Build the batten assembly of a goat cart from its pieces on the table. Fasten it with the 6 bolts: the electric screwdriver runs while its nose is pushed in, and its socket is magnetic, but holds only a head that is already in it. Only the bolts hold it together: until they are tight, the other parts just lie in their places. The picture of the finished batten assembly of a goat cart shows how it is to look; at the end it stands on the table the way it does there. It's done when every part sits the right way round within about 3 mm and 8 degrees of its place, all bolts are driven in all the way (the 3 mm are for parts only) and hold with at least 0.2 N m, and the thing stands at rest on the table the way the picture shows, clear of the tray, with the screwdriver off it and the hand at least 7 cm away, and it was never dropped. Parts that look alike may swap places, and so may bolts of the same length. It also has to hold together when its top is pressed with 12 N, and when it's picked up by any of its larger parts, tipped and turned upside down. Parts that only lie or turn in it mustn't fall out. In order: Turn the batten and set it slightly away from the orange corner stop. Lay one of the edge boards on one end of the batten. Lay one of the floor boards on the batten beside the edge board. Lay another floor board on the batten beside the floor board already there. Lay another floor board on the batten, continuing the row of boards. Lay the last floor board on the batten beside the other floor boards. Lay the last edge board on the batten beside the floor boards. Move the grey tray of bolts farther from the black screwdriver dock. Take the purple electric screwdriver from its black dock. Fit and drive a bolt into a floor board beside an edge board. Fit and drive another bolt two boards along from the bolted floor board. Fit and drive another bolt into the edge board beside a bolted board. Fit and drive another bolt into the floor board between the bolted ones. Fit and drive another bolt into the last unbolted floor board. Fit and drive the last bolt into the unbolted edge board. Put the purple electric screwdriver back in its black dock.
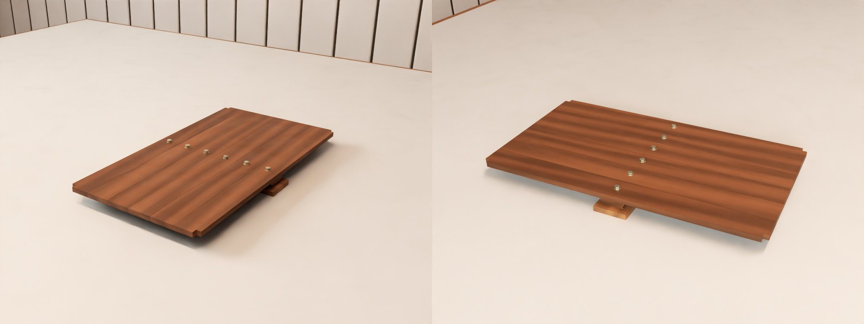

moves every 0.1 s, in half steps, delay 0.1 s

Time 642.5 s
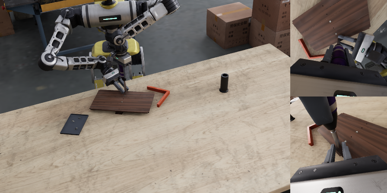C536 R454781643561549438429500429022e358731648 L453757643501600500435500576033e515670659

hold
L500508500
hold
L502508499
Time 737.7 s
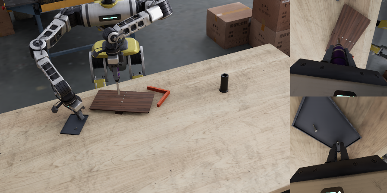C536 R399785598518596519426500568012e351711645 L448739615500600500497500600033e507674655

R498454499477500521500e484450502
R499482498478500518500 Le500500500
R500520500487500512500e503496497
R501536502
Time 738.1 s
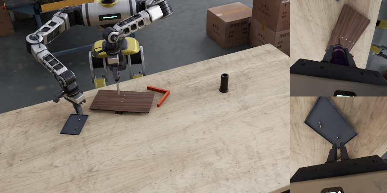C536 R398782598505600506426500568012e349706646 L448740615500600500497500600033e507674655

R500524500
R499518502
hold
hold
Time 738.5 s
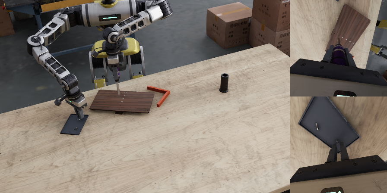C536 R399785598505600505426500568012e350707645 L448739615500600500497500600033e507674655

hold
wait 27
R500500500500502500500
R500504500500508500500
R500508500500510500500
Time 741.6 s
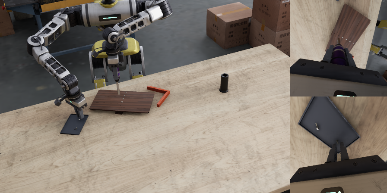C536 R399785598505600505427500569012e350707645 L448739615500600500497500600033e507674655

R500510500
R502510499
R502510499
R500508500
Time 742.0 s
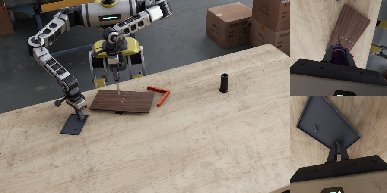C536 R399787598505600505430500571012e350708645 L448739615500600500497500600033e507674655

hold
hold
R498504501500500500496
hold
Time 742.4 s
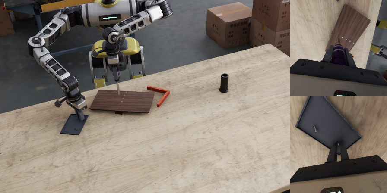C536 R399788598505600505430500571008e350708645 L448739615500600500497500600033e507674655

hold
hold
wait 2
R500504500500500500494
hold
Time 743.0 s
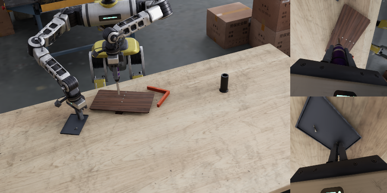C536 R399788598505600505430500571002e350708645 L448739615500600500497500600033e507674655

hold
hold
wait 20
R500492500
R500478500
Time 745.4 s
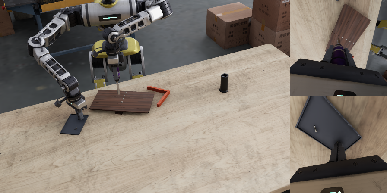C536 R399788598505600505430500571002e350708645 L448739615500600500497500600033e507674655

R505456503494496502500
R510444508488490501500
R525458516469474500500e471464514
R544480524448456499500 Le498500501
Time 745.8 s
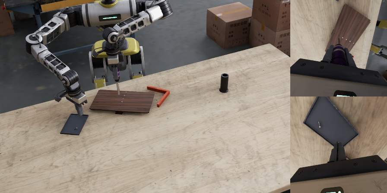C536 R400778598505600497426505567002e346702647 L448739615500600500497500600033e507673654

R553492529438446500500e469486517
R556496531436446501500e480490511
R560490530435446499500
R560494532437444498500
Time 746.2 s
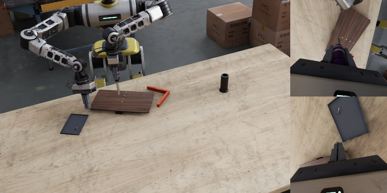C536 R412776605513588455407527524002e341701650 L448739615500600500497500600033e507674655

R562492531437444498500
R564492537435446499500e486578518
R564490539435448499500e478602533
R562486539434446499500
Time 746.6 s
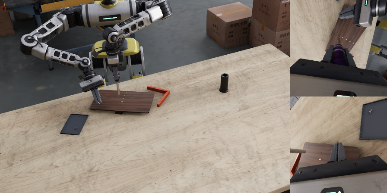C536 R426775613539560430408526471002e338717654 L448739615500600500497500600033e507674655

R562484539434446499500
R562486529444454498500
R555492512460466498500
R542494493477482500500
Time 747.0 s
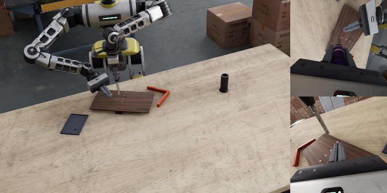C536 R439772620565528429426505433002e339727657 L448739615500600500497500600033e507674655

R528496482492494500500
R518498483
R510500489
hold
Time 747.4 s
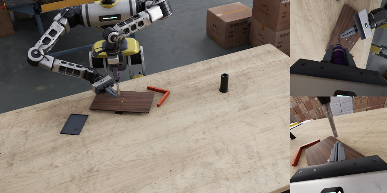C536 R445771617569523431429500429002e343727655 L448739615500600500497500600033e507674655

hold
R500500500
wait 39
R503498497
R507494494
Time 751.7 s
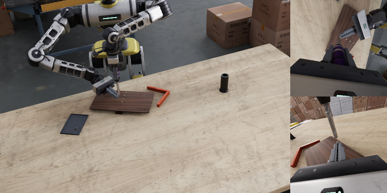C536 R446771616569523431429500429002e343727654 L448739615500600500497500600033e507674655

R506492492
R507494494
R505494497
R505494497
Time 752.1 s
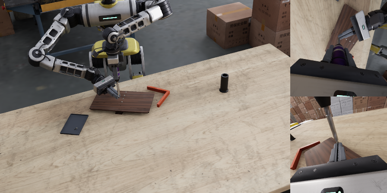C536 R447770615569523431429500429002e344727653 L448739615500600500497500600033e507674655

R503494497
R502494499
hold
R500494500
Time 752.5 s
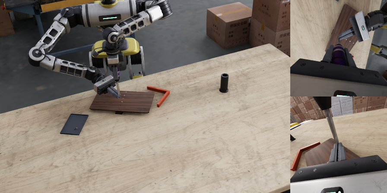C536 R448769615569524431429500429002e344726653 L448739615500600500497500600033e507674655

hold
R502496499
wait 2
R502496501
R501498504
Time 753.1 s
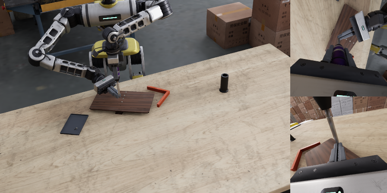C536 R448769615569524431429500429002e344726653 L448739615500600500497500600033e507674655

hold
R498498501
R498498499
R499498498
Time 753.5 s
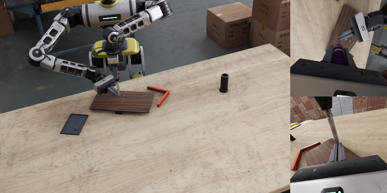C536 R448769615569524431429500429002e344726653 L448739615500600501497499600033e507674655

R501498498
R501498498
R502498499
hold
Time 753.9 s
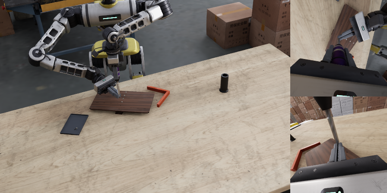C536 R448769615569523431429500429002e345726653 L448739615501600500497500600033e507674655

R501498502
R501496504
R501496502 L500502500500500500500
R499496498 L500502500
hold
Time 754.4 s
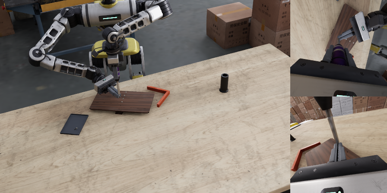C536 R448769615569524431429500429002e345726653 L448739615501600500497500600033e507674655

hold
hold
hold
hold
hold
R500498500
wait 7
L500502500500496500500
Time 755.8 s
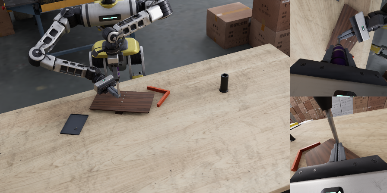C536 R448769615569524431429500429002e345726653 L448739615501600500497500600033e507674655

L500502500500488500500
L500500500500480500500
L501500502500474500500
L501500502500470500500
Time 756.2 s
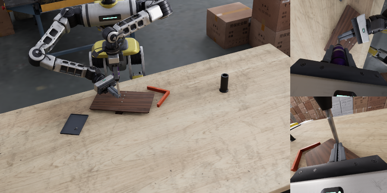C536 R448769615569523431429500429001e345726653 L448739615501600500483500599033e506673655

L500500500500470500500
L500500500502472499500e496494501
L500500500502476499500
L500502500500484500500
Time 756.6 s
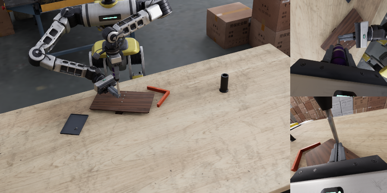C536 R448768615569523431429500429001e345726653 L448739615501600500463500593033e506672655

L500502500500492500500
hold
hold
hold
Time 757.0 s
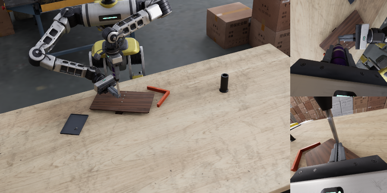C536 R448769615569523431429500429001e345726653 L448739615501600500459500591033e506672655

hold
hold
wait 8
L500500500500506500500
L500500500500516500500
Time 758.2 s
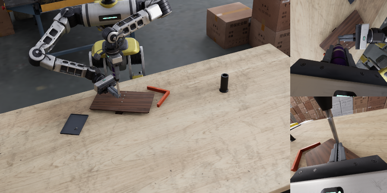C536 R448769615569523431429500429002e345726653 L448739615501600500461500592033e506672655

L502500499500524500500
L502502499500528500500
L502502501500528500500e500502500
L501500502500528500500
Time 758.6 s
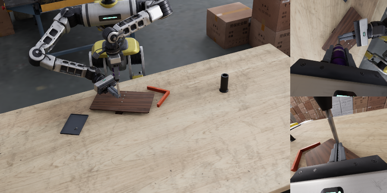C536 R448769615569524431429500429002e345726653 L448739615500600500480500598033e507673655

L501500502500526500500
L501500502500522500500
L501502502500514500500
hold
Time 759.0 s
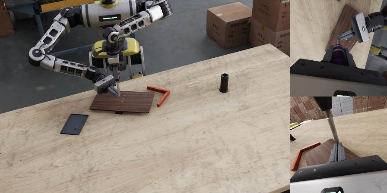C536 R448769615569524431429500429002e344726653 L448739615500600500496500600033e507674655

hold
L500500500
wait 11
L500500500502508499500
L500500500502518499500
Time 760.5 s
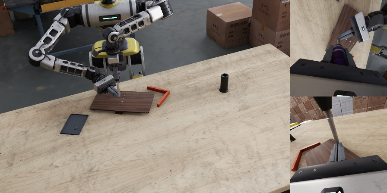C536 R448769615569523431429500429002e344726653 L448739615500600500497500600033e507674655

L500500500500524500500
L499500502500526500500e500498500
L499500502500528500500
L498498501500530500500
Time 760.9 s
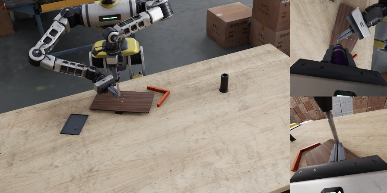C536 R448768615569523431429500429001e344726653 L448739615500600500516500599033e507675654

L500498500502526499500
L500498500500520500500
L500498500500512500500
hold
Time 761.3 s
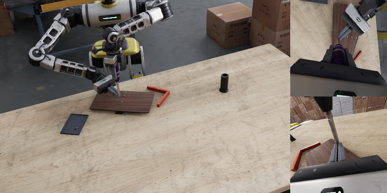C536 R448768615569523431429500429002e344726653 L448739615501600500533500594033e508676654

hold
L500498500500500500500
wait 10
R500500500500500500520
hold
